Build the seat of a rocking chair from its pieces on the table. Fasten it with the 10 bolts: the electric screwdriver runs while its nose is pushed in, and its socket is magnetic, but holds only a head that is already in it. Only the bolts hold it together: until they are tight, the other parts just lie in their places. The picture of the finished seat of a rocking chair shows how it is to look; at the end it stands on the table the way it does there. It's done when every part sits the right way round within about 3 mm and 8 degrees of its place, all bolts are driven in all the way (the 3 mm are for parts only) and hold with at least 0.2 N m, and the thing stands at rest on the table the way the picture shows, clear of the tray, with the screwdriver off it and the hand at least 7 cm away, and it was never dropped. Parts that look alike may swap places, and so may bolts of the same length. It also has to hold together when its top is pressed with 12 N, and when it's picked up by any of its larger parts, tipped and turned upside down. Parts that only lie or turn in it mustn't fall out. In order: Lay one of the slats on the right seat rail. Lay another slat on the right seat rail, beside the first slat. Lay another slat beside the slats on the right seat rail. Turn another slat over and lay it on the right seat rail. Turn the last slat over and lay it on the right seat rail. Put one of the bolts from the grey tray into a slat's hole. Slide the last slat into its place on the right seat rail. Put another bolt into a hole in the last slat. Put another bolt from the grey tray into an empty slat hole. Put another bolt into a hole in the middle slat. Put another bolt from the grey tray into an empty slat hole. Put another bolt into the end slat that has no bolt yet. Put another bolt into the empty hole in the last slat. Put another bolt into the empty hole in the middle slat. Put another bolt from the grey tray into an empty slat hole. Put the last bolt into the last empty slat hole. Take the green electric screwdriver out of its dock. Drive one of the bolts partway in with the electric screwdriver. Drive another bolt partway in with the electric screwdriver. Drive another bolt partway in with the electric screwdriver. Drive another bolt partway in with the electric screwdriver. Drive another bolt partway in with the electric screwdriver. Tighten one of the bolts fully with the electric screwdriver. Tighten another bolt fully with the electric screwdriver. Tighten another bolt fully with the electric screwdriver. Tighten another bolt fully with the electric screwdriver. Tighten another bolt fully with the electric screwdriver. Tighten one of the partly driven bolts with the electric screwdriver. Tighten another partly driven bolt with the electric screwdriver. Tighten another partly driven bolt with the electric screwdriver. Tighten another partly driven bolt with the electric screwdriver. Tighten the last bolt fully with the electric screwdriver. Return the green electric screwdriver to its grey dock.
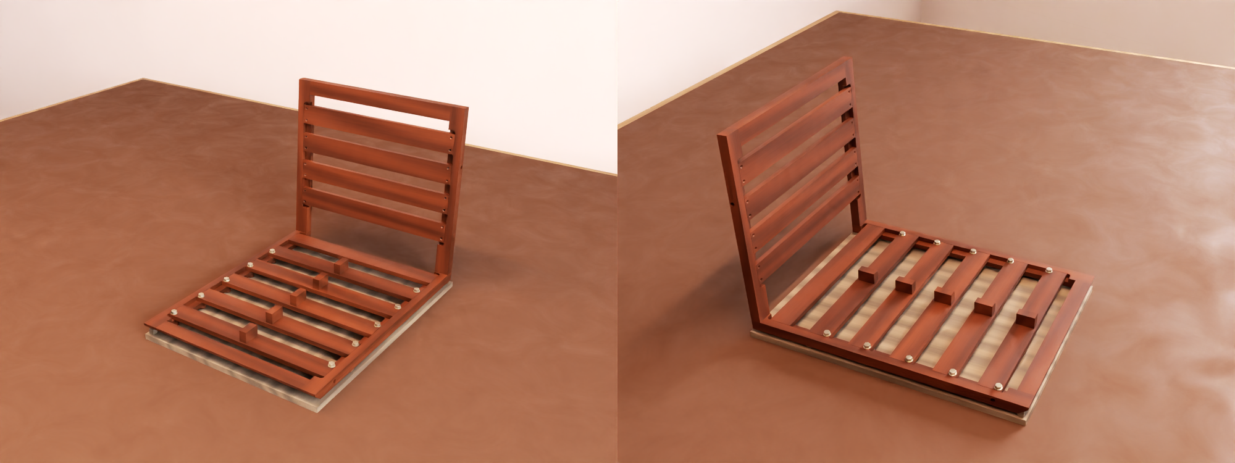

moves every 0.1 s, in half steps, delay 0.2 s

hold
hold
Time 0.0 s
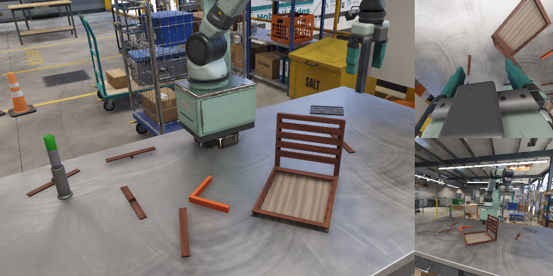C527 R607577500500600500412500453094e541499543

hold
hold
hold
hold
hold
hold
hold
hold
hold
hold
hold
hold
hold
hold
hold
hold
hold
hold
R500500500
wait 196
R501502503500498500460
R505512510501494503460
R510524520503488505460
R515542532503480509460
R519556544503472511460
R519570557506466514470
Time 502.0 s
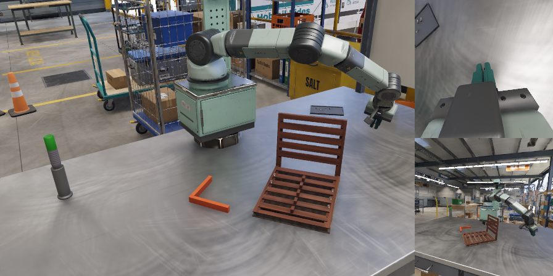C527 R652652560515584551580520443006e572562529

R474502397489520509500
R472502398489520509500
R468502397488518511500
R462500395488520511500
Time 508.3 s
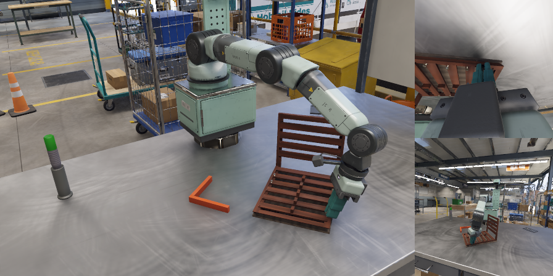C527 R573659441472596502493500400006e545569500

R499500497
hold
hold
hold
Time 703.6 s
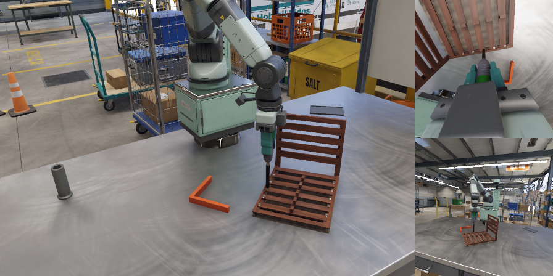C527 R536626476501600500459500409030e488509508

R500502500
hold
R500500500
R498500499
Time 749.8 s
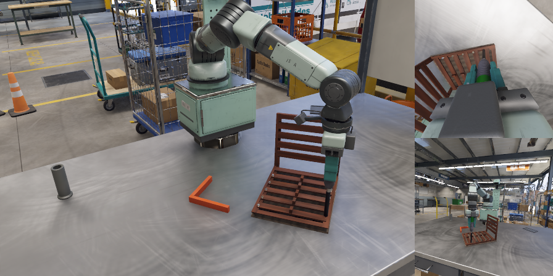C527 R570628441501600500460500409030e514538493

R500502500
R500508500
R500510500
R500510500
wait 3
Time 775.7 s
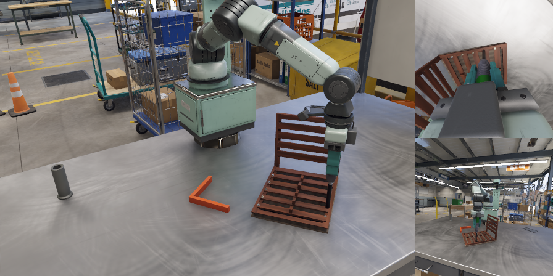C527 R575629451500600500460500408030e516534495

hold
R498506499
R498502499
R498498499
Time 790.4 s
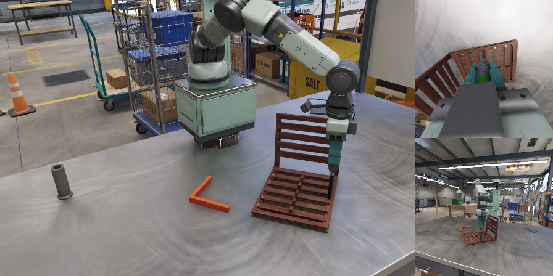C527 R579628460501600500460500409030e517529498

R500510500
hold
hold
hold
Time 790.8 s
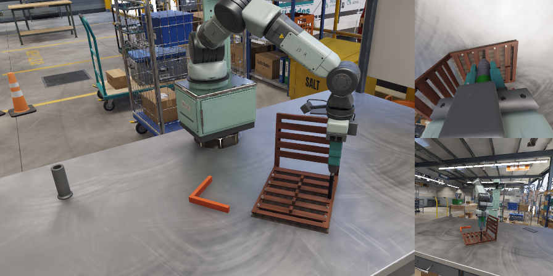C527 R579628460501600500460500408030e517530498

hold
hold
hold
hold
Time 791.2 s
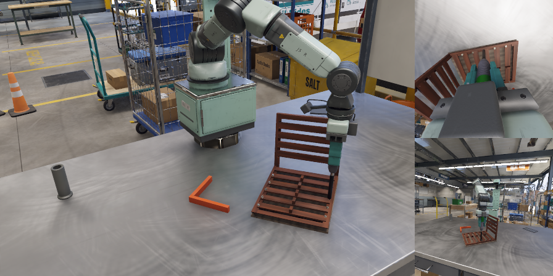C527 R579628460501600500460500408030e518530498

hold
R498504499
R497500501
R497498501
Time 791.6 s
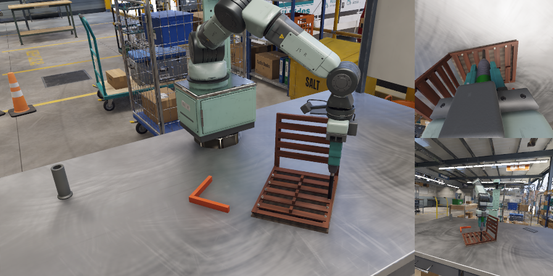C527 R579628460501600500460500408030e518530498

hold
hold
hold
hold
hold
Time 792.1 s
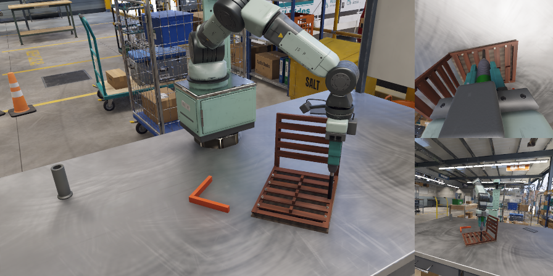C527 R579628460501600500460500409030e517529498

hold
hold
R500502500
R500508500
R500510500
R499510502
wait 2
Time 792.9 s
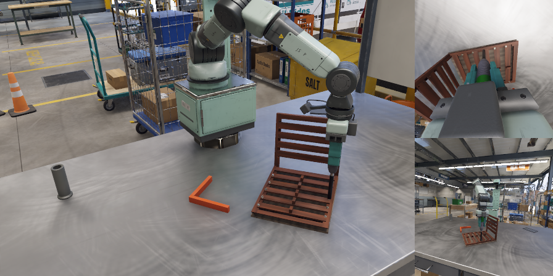C527 R579629460501600500460500409030e517529498

R500506500
hold
hold
hold
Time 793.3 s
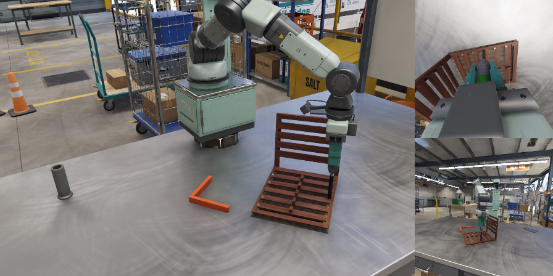C527 R579629460501600500460500409030e517529498

R500508500
hold
hold
hold
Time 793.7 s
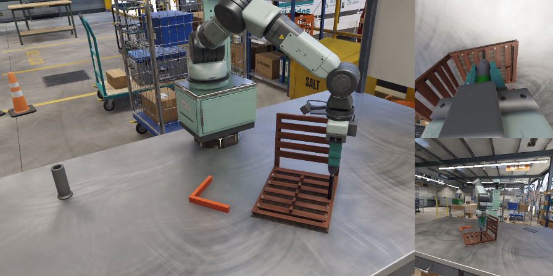C527 R579629460501600500460500409030e518530498

hold
hold
hold
hold
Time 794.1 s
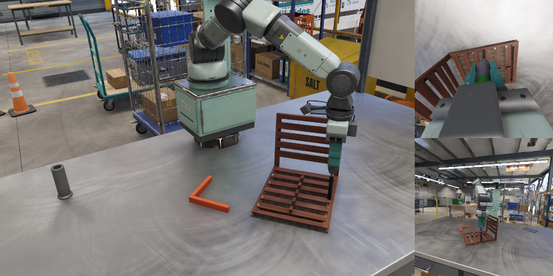C527 R579629460501600500460500409030e518530498

R500508500
hold
hold
hold
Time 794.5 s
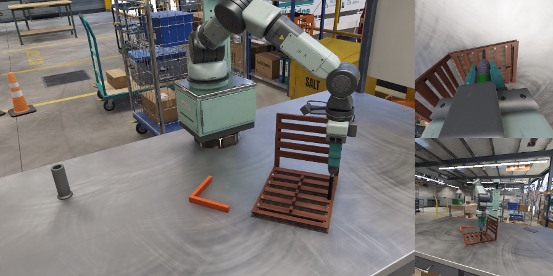C527 R579629460501600500460500409030e518530498

hold
hold
hold
hold
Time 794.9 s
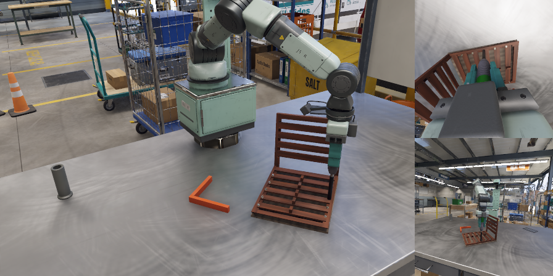C527 R579629460501600500460500408030e518530498

hold
hold
R500504500
R500500500
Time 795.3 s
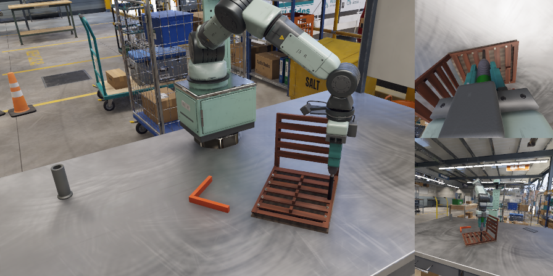C527 R579629460501600500460500408030e518530498

R500496500
hold
hold
hold
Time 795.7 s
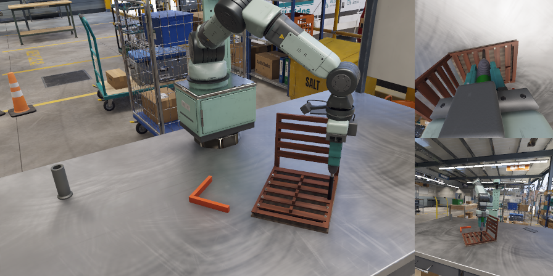C527 R579629460501600500460500408030e518530498

hold
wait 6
R499500497503500499500
R496500492508500496500
R493502483513500494500
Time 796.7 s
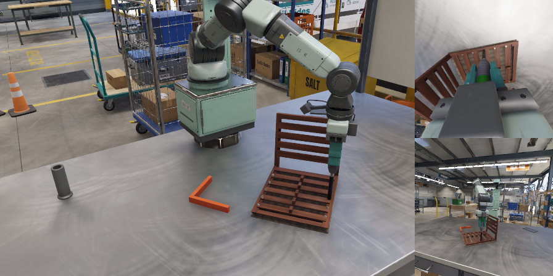C527 R579629460501600500460500408030e518530498

R490502474522500490500
R486504466527500488500
R485506463527500488500
R485508462528500486500
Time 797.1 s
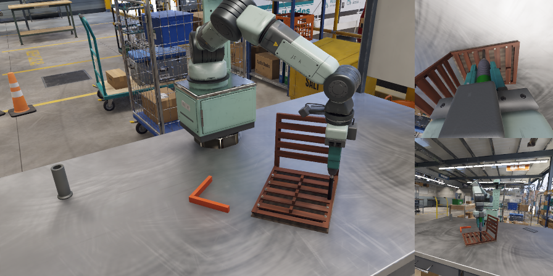C527 R577629457505599511460513409030e514536494

R484510465525500487500
R485510468523502488500
R491508476517502493500
R494504486514500494500
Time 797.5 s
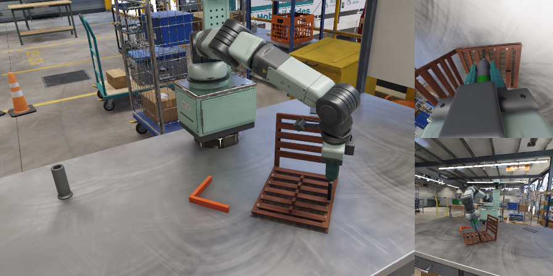C527 R574630449515593534463537415030e513553488

R496498492
R500492500
R504488506497500501500
R507484511493500502500
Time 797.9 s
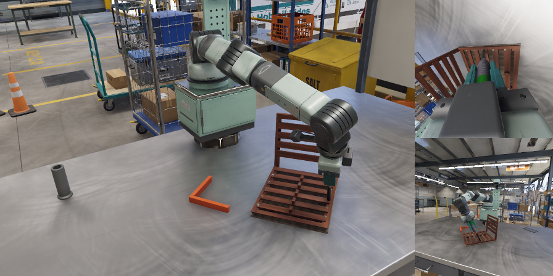C527 R572631446520588543464547419030e517564488

R510482520486500506500
R514482530480500508500e470428507
R515480537475500511500
R517480543473500512500
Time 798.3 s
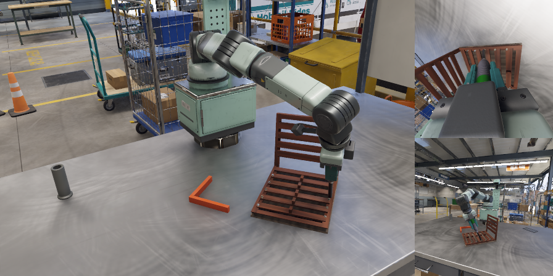C527 R574629448518591538463541417030e514555488

R519486546473500512500
R517492543475500511500
R516494541478500510500
R514496534480500508500
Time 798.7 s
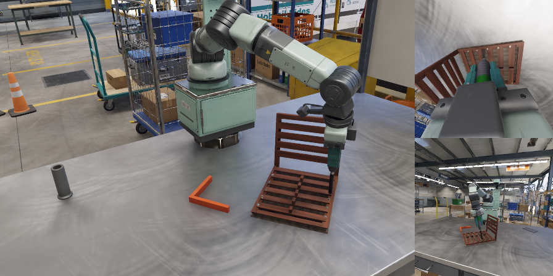C527 R577626457509598519460521410030e512538493

R512498527483500507500
R508498521488500505500
R507498517492500504500
R505500510
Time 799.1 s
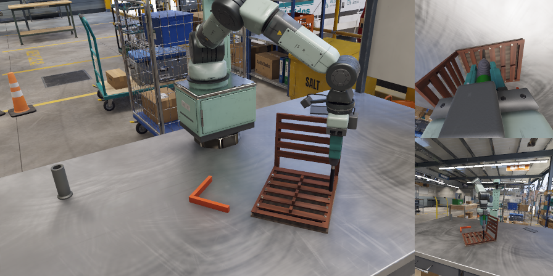C527 R581625465503600503460504409030e516527499

hold
hold
hold
hold
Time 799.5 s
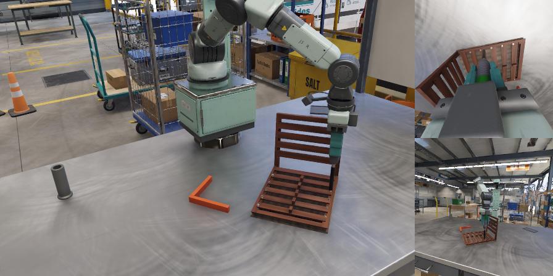C527 R581625467501600500460500409030e518525501

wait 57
R502498501
R503498505
R503498509
R503500509
R505500510
R505500510
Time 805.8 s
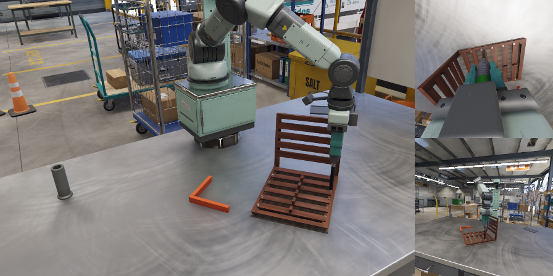C527 R582625468501600500460500409030e519525501

R504502508
hold
R499502502
R500502500
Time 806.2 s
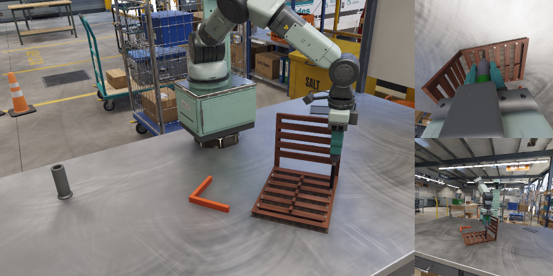C527 R583626470501600500460500409030e520524501

R500504500
hold
R500502500
hold
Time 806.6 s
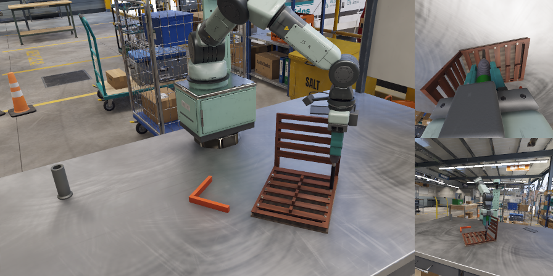C527 R583627471501600500460500409030e520525501

R500502500
hold
R499502497
hold
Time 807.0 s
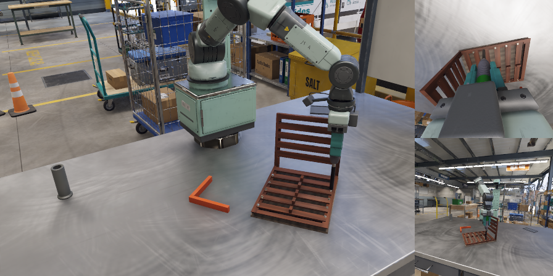C527 R583627471501600500460500409030e520525501

R497500497
hold
hold
hold
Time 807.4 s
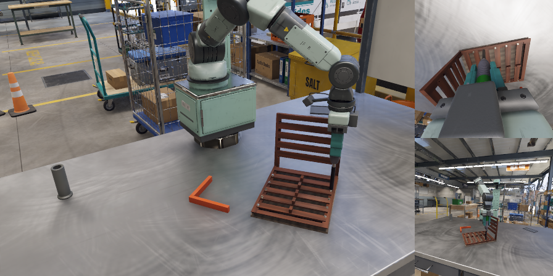C527 R583627470502600500460501409030e520525501

R501504498
hold
R500506500
hold
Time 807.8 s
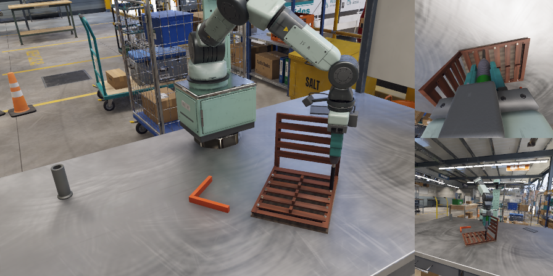C527 R583627470502600500460501409030e520525501

R498508499
hold
hold
hold
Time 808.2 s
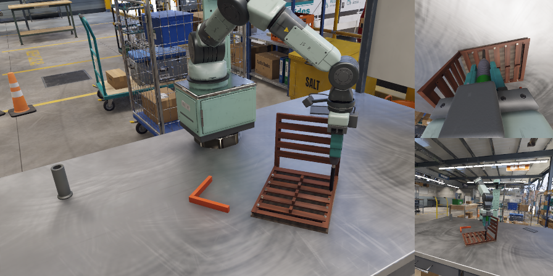C527 R583628470501600500460500409030e520525501

hold
R500502500
R500498500
hold
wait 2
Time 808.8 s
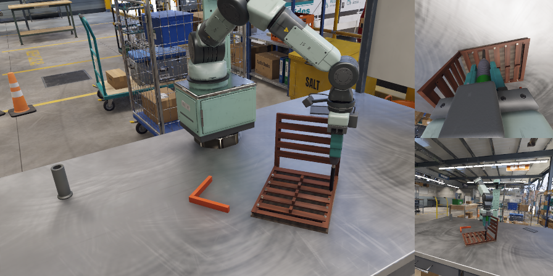C527 R583627470501600500460501409030e520525501

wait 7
R502506501
R502510501
hold
hold
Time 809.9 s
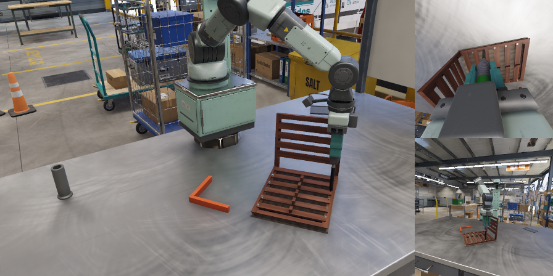C527 R583628470501600500460500409030e520525501

R500506500
hold
hold
hold
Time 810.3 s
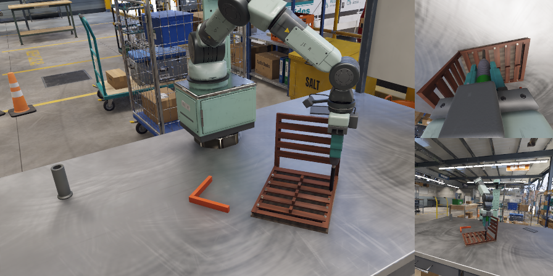C527 R583628470501600500460500409030e520526501

hold
hold
hold
hold
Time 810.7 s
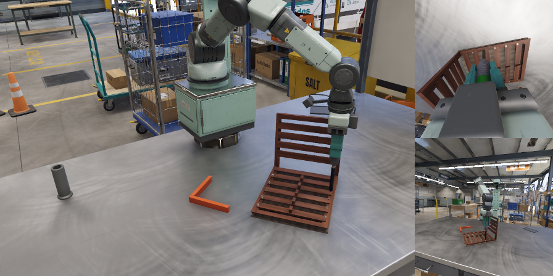C527 R583628470501600500460500409030e520526501

R500502500
R500500500
R500500500
hold
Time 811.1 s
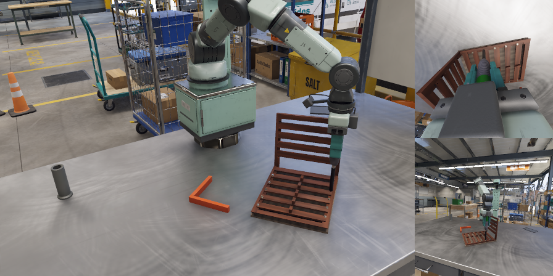C527 R583628470501600500460500409030e520526501

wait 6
R500506500
R500510500e499508496
R500510500
hold
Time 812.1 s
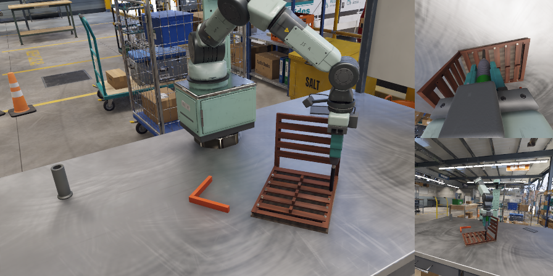C527 R583628470501600500460500409030e520525501

hold
hold
hold
R500508500
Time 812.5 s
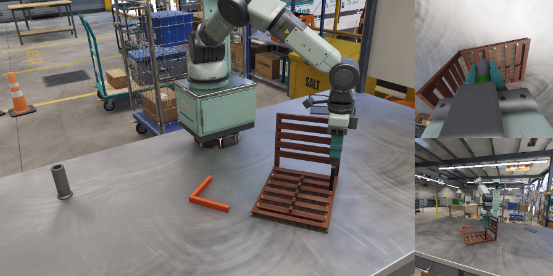C527 R583628470501600500460500408030e520526500

hold
hold
hold
hold
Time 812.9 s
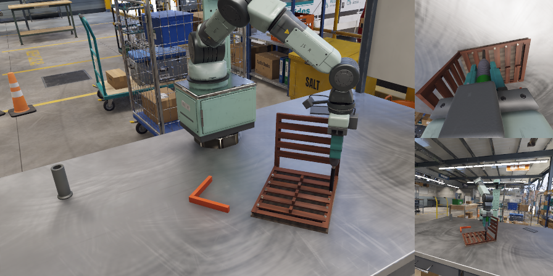C527 R583629470501600500460500408030e520526500

hold
hold
hold
hold
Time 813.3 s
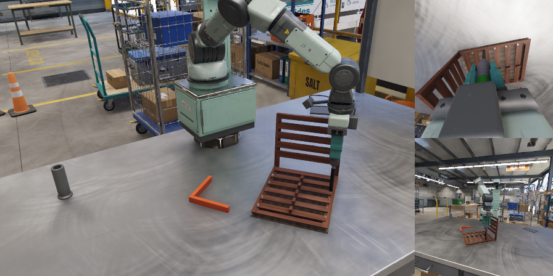C527 R583629470501600500460500408030e520526500

R500506500
hold
R500508500
hold
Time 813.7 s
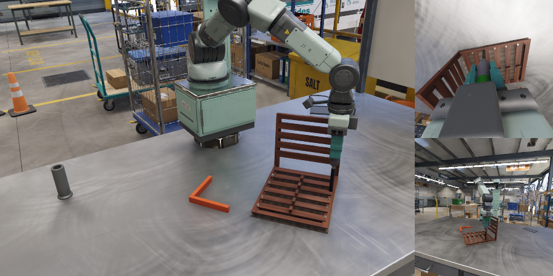C527 R583629470501600500460500408030e520526500

hold
hold
R500508500
hold
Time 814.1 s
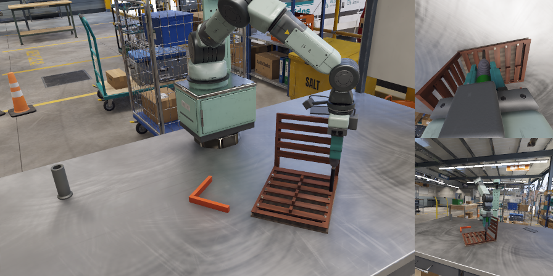C527 R583629470501600500460500408030e520526500

hold
hold
hold
hold
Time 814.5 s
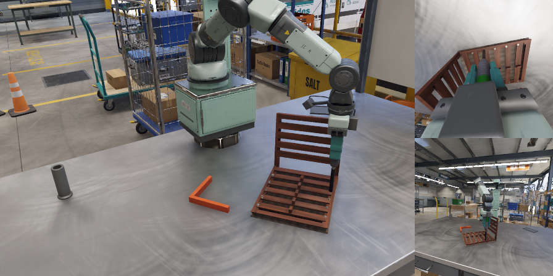C527 R583629470501600500460500408030e520527500

hold
hold
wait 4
R500502500
R499498502
